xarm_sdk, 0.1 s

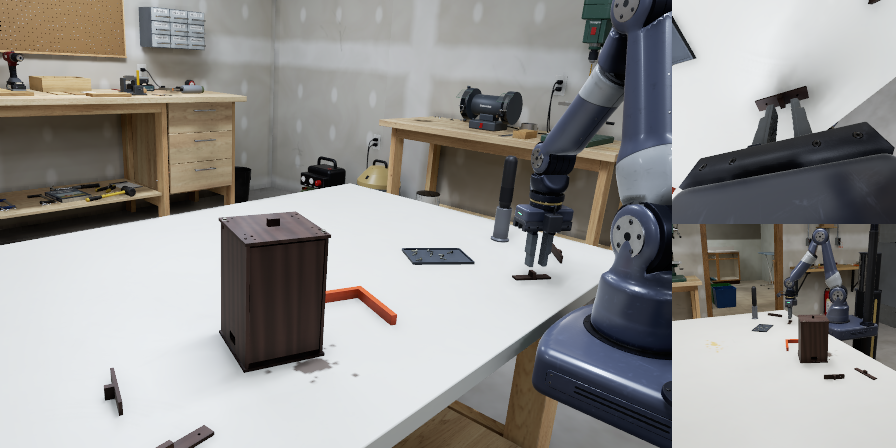R 314 -173 42, 0 -1 -100, -55 -83 1, 22. Base. Camera -128 952 436, 65 -70 -29, -72 -69 6
arm.set_servo_cartesian([314.5, -173.3, 42.4, 179.6, 0.0, -33.6])
arm.set_gripper_position(169)
base.move(0.0, 0.0, 0.0)

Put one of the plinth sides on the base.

arm.set_servo_cartesian([316.1, -172.3, 38.1, 179.8, 0.0, -33.4])
